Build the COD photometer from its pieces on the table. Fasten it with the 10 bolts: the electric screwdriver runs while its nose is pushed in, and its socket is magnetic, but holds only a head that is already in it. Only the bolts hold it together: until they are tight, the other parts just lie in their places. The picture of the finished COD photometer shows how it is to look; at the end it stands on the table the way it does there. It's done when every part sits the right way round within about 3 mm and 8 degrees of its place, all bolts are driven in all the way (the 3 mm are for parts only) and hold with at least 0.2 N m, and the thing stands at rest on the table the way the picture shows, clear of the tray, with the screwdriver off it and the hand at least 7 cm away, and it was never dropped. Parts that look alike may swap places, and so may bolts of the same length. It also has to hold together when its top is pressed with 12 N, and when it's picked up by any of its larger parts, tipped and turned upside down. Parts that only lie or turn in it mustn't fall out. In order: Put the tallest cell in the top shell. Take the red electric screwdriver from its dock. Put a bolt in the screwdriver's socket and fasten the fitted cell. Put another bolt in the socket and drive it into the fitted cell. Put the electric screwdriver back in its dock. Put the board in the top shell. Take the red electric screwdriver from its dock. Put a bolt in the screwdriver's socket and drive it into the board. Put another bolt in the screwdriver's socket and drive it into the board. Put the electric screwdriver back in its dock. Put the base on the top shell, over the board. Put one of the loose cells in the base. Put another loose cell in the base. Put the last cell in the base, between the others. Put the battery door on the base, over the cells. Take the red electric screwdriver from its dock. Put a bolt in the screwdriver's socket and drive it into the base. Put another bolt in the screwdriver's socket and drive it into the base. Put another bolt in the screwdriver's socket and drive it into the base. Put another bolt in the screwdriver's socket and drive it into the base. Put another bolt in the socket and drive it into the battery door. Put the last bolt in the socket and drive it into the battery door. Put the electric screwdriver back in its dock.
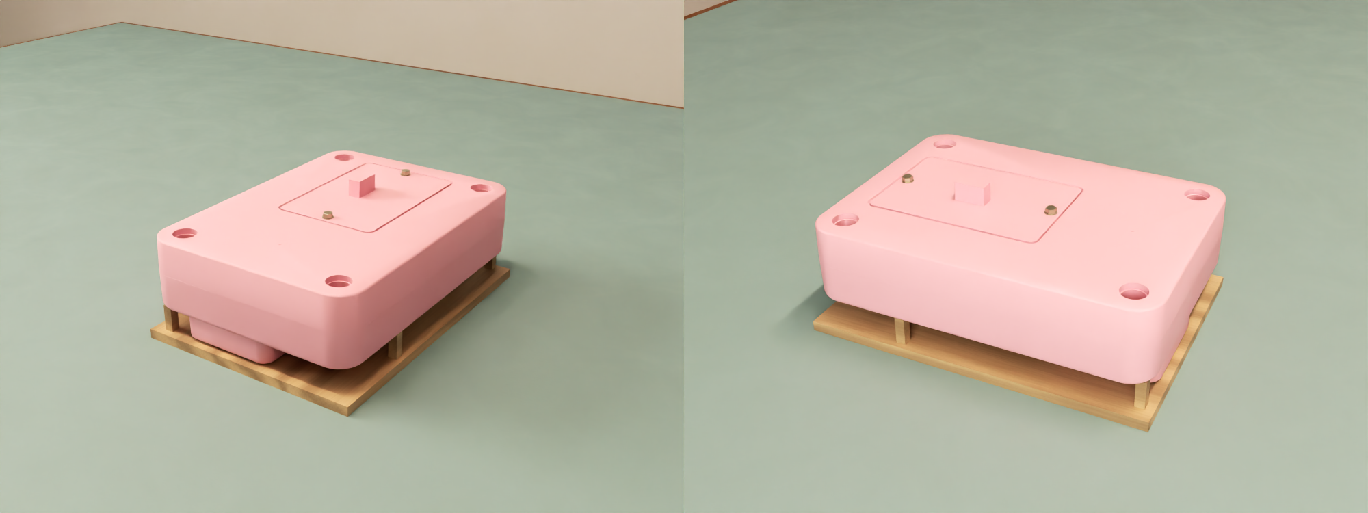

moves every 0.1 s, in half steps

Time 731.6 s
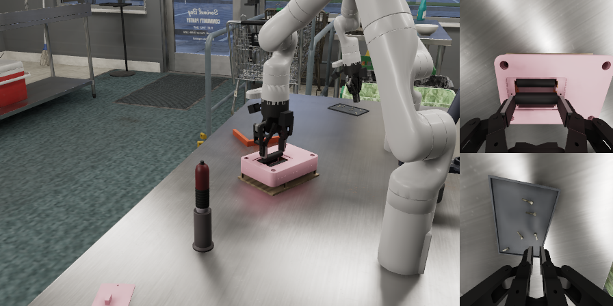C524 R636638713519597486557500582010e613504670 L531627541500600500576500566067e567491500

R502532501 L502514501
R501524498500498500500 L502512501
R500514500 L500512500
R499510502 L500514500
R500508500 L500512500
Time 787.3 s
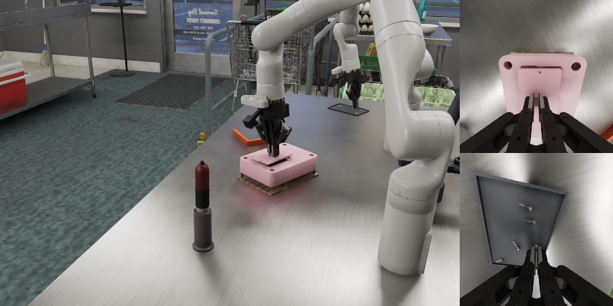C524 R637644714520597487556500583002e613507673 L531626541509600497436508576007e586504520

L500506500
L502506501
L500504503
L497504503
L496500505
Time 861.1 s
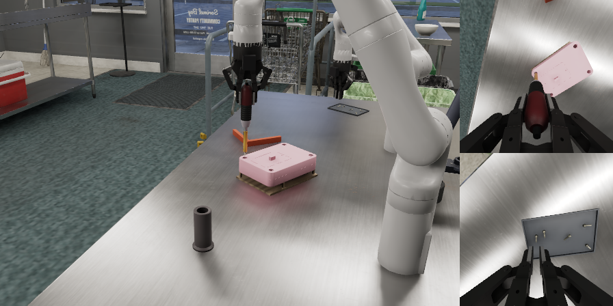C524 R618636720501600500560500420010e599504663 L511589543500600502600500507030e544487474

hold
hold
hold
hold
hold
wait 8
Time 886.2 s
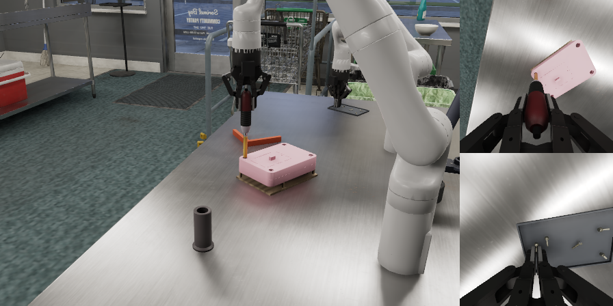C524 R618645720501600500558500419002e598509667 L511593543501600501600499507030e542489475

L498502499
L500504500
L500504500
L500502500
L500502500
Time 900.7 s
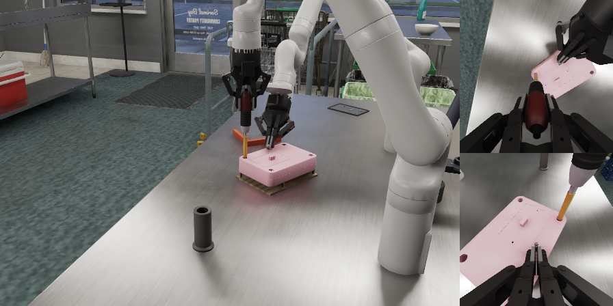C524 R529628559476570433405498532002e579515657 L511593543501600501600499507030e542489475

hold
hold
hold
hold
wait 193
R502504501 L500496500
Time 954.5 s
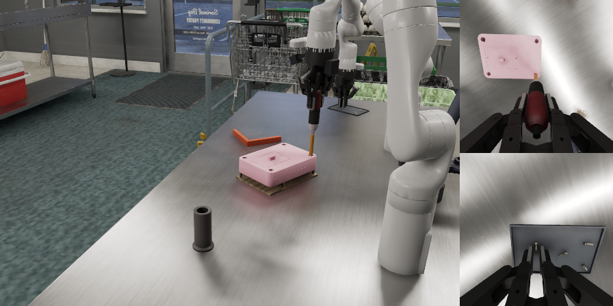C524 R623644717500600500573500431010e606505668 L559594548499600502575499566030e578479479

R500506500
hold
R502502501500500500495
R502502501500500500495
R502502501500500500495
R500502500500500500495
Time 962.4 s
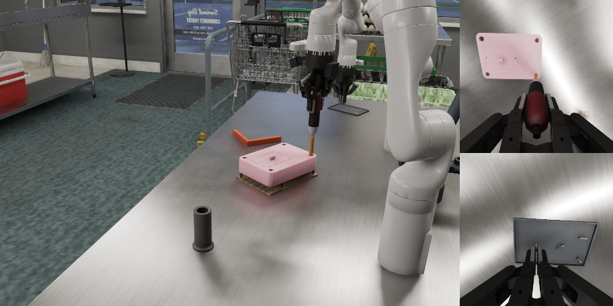C524 R622640716500600500575500434002e606502664 L559595548499600502575499566030e578479479

R455480451492454501500
R451484443489446501500
R449486439487444503500
R449486439487444503500
R448484440488444506500
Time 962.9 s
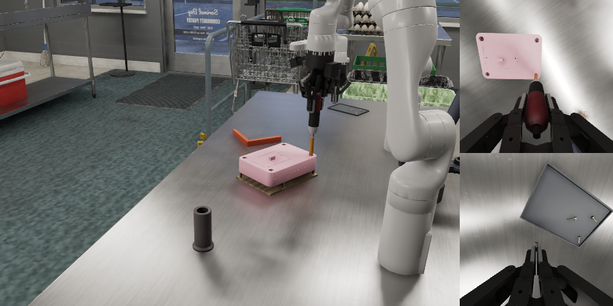C524 R609635701501600490598497478002e605496657 L559595548499600502575499566030e578479479

R449486439487444507500e495486475
R451486440488444508500
R449486439488444508500
R451484440487444510500
R452484438486444511500
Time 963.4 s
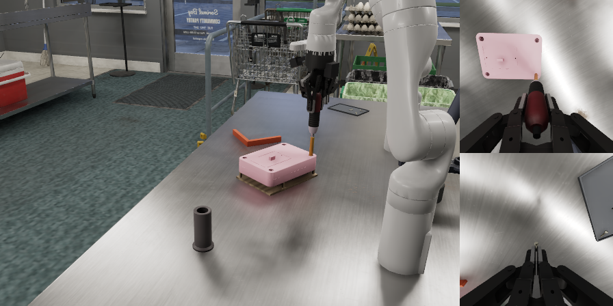C524 R597632686502598482597503525002e605493651 L559595548499600502575499566030e578479479

R452484438487446513500
R453484437487446513500
R455484435486446514500
R456484436487446516500
R456482436486448517500
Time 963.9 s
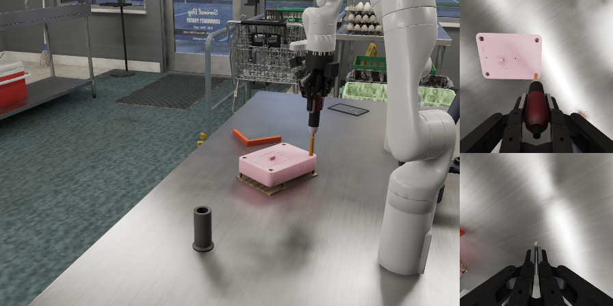C524 R584627668503596471568520571002e606490647 L559595548499600502575499566030e578479479

R457484432486448517500
R458484435486448520500
R462484433486448520500
R463484434485448521500
R463486434485448521500
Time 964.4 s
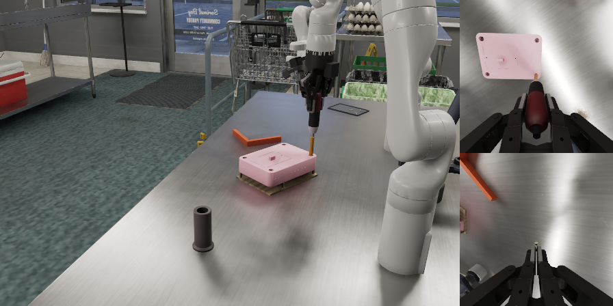C524 R573623651503592461523537590002e607489646 L559595548499600502575499566030e578479479

R462486433485450521500
R464486430484450523500
R466484431486450524500
R468484431486452527500
R468484428486452527500
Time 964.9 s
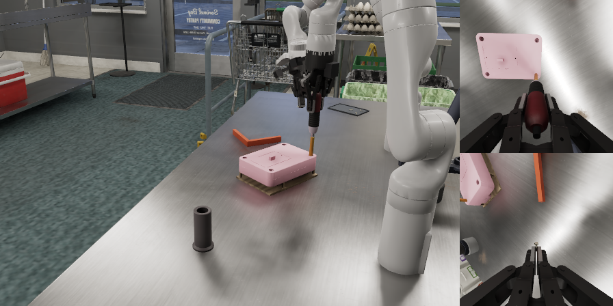C524 R564619634505588453477547585002e606490647 L559595548499600502575499566030e578479479

R468486428485452529500
R468484428485452529500
R470484429485454529500 L500500500
R471484428483454530500 L500502500
R472484426485456531500 L500504500
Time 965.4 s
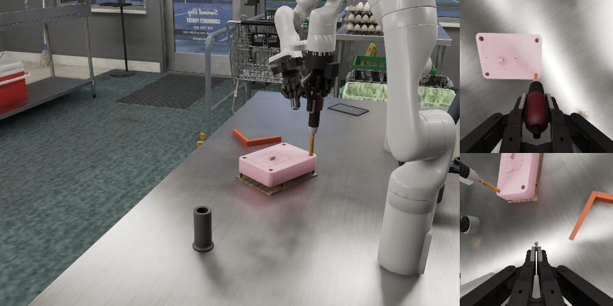C524 R555615613506582443429544555002e604492649 L559596548499600502575499566030e578479480

R471484428485456531500 L500504500
R472484426484456533500
R474484427484456536500 L500504500
R475484426484458536500 L500504500500500500500
R474484425484458536500 L500506500
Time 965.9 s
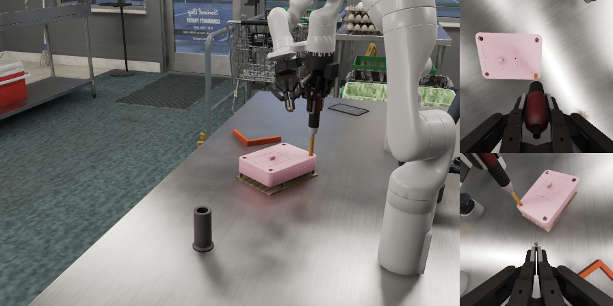C524 R548611594506575435404522516002e600497653 L559596548499600502575499566030e578479480

R474486427485460534500 L500508500
R476488431486464533500 L500510500
R485504439490476525500 L500512500
R496528445 L500512500
R505546450497498503500 L500512500
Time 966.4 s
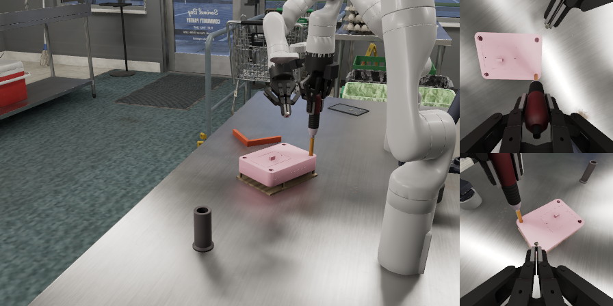C524 R543611576507570429401498488002e593503656 L559597548499600501575500566030e577479481

R508550452
R506550454 L500512500
R506550454
R504546457
R506538461
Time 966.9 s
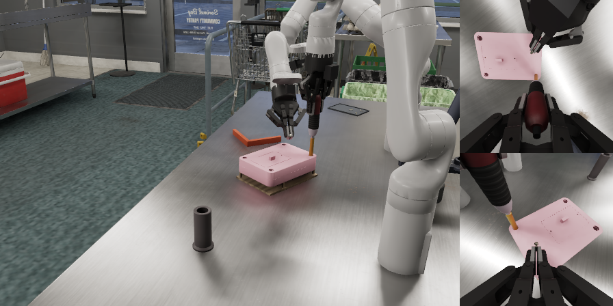C524 R544624564507570429401498488002e582512655 L559597548499600501575500566030e577479481

R503528474 L501512498
R502518488
R501514498
R500510500e494502495
R500508500
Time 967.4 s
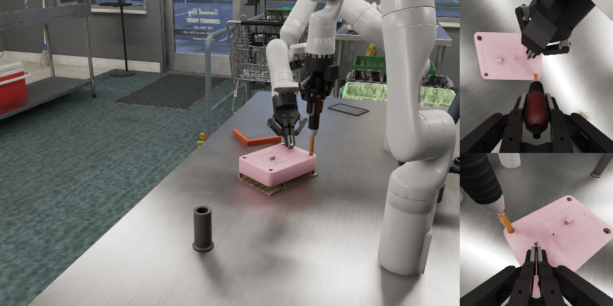C524 R545628560507570429401498488002e578514654 L559597548499600501575500566030e577479481

hold
hold
hold
hold
hold
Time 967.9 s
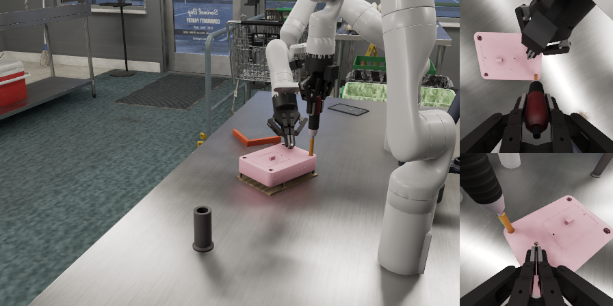C524 R545628560507570429401498488002e578514654 L559597548499600501575500566030e577479481

hold
hold
hold
L500512500
hold
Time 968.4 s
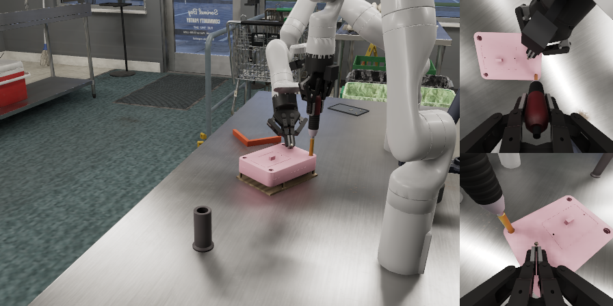C524 R545628560507570429401498488002e578514654 L559598548499600501575500566030e577479481

hold
L500510500
hold
L501512498
hold
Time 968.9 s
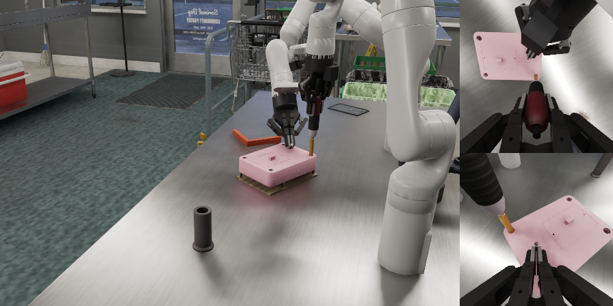C524 R545628560507570429401498488002e578514654 L559598548499600501575500566030e577479481

hold
L501512498
L501514498
hold
hold
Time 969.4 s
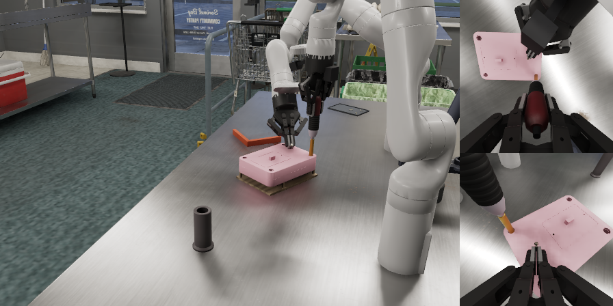C524 R545628560507570429401498488002e578514654 L559598548499600501575500566030e577479481

hold
hold
hold
hold
hold
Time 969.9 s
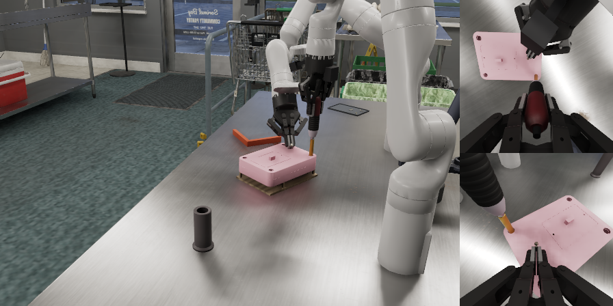C524 R545628560507570429401498488002e578514654 L559598548499600501575500566030e577479481

hold
hold
hold
hold
hold
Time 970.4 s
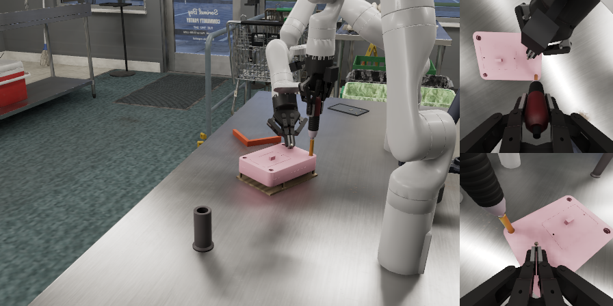C524 R545628560507570429401498488002e578514654 L559598548499600502575500566030e577479481

L500512500
hold
hold
hold
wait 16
L501502498
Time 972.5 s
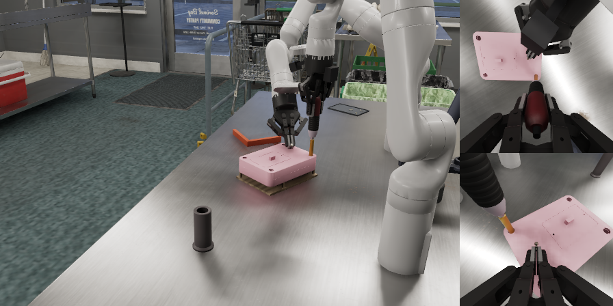C524 R545628560507570429401498488002e578514654 L559598549499600501575500566030e577480481

L501490498
L501480498
L500474500
L499474502
L500488500
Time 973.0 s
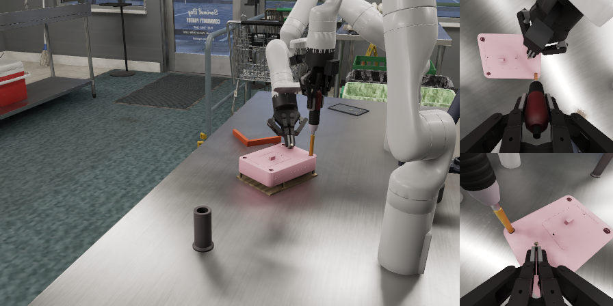C524 R545628560507570429401498488002e578514654 L559594548499600502575499566030e578479479

hold
hold
hold
hold
hold
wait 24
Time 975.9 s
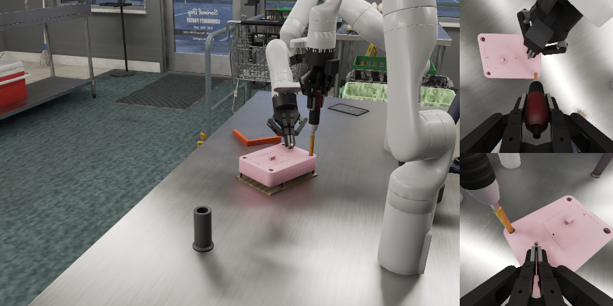C524 R545628560507570429401498488002e578514654 L559594548499600502575499566030e578479479

hold
hold
hold
hold
hold
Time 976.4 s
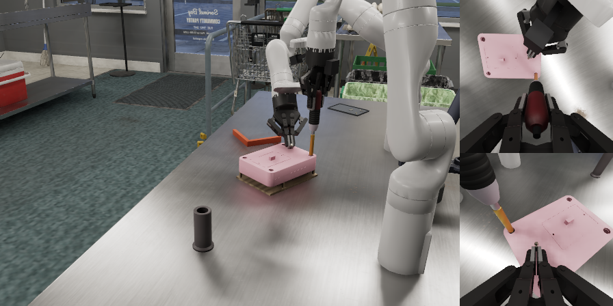C524 R545628560507570429401498488002e578514654 L559594548499600502575499566030e578479479

hold
hold
hold
hold
hold
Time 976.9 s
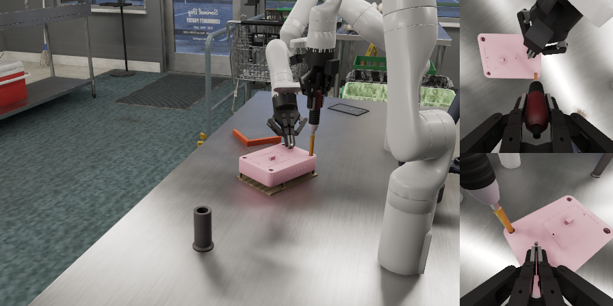C524 R545628560507570429401498488002e578514654 L559594548499600502575499566030e578479479

hold
hold
hold
hold
hold
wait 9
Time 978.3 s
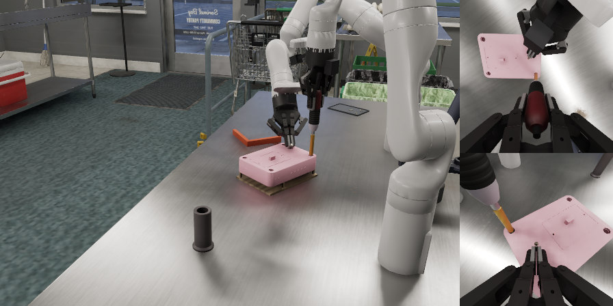C524 R545628560507570429401498488002e578514654 L559594548499600502575499566030e578479479

hold
hold
hold
hold
hold
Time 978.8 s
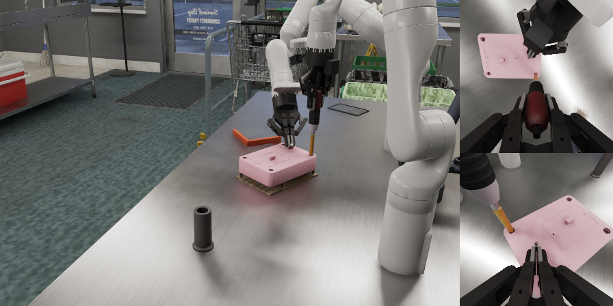C524 R545628560507570429401498488002e578514654 L559594548499600502575499566030e578479479

R502506501
R501498508 L500488500
R499486520 L500476500
R497470529 L499466502
R495460532 L499466502
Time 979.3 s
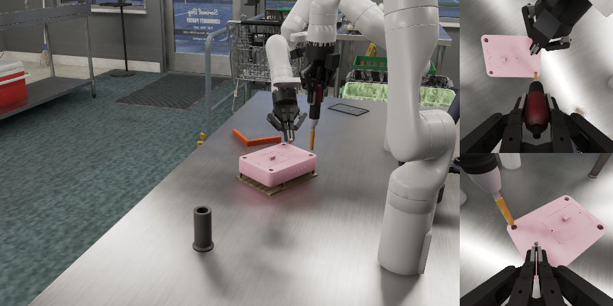C524 R545626564507570429401498489002e581512655 L559590548499600502575499566030e578478477

R496458533 L500466503
R495458535 L501468506
R496460533 L497474516509500502500
R498466537 L495484529519500502500
R503486541497500497500 L492492545530500504500
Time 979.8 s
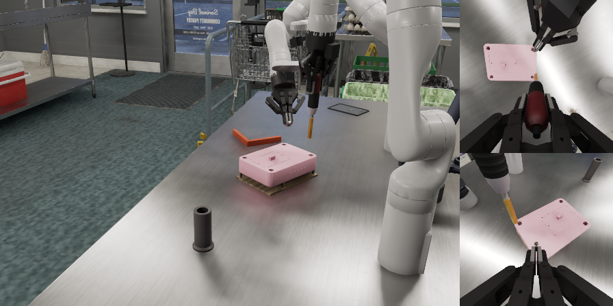C524 R544615573507570429401498488002e590505656 L559583552498600508575496566030e579477474

R506510543494500498500 L490498556536500503500
R512526546491500498500 L489498561540500504500
R516536554488500498500 L488498560539500506500
R518544563488500498500 L489498558537500505500
R518548563488500498500 L491510546526500503500
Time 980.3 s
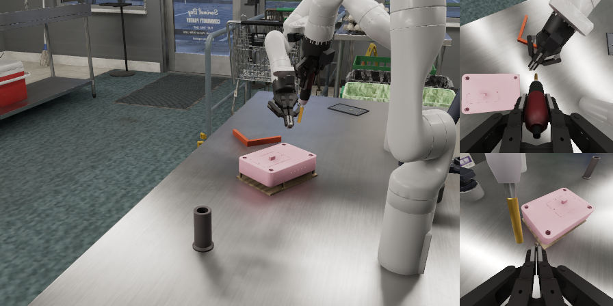C524 R548623588508564423401498489002e593514669 L556583569494591542576477561030e580475468

R516542559488500498500 L492528529512500502500
R514534547491500498500 L498538519
R508522532496500499500 L499530514
R504512514 L500516510
L500506503
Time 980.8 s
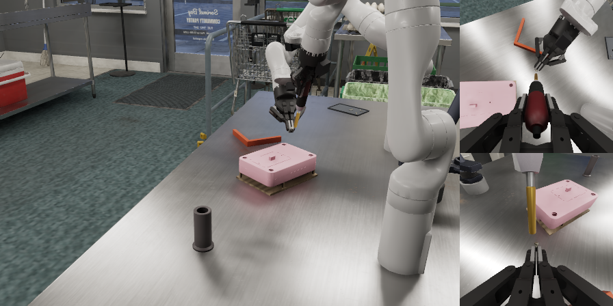C524 R550629597508559420401498489002e596525679 L555590573494590544576476560030e577477473

hold
hold
R500498500 L500498500
hold
hold
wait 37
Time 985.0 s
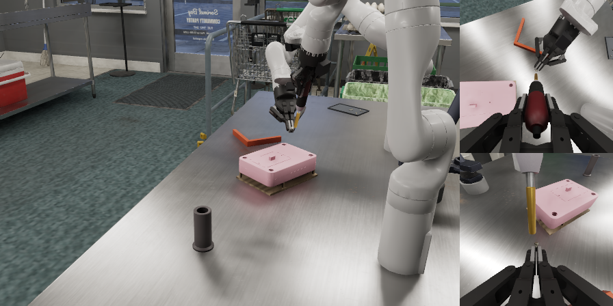C524 R550629597508560420401498489002e596524679 L555590573494590544576476560029e577477473

R503500497497498503500
R508498491491494511500
R511498486486490517500
R507496488491490521500
R503494490494490521500e511508512
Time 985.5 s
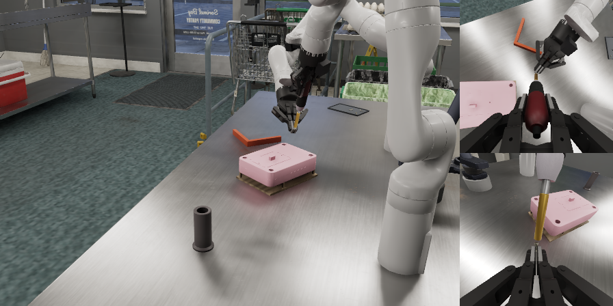C524 R552628594506555417403485483002e598529683 L555590573494590544576475560029e577477473

R499490494498490519500
R498492496499492514500
R498492496
R500496497500500503500
R498496499
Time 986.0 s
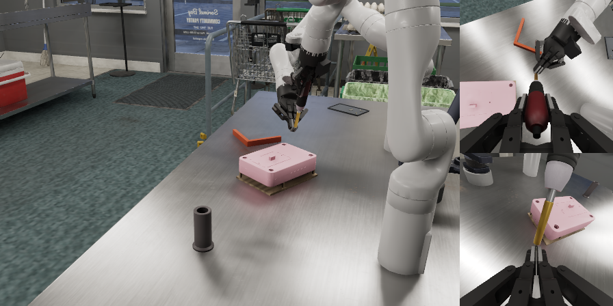C524 R551627593505555417405476479002e600529684 L555590573494590544576475560029e577477473

L500500500501488496500e515500504
R497496497498500499500 L500500500503462484500e534500512
R497498497498500496500 L502502501503440471500e545502518
R498498499499502494500 L502502501504430467500e549504522
L502502501504432467500e550506525
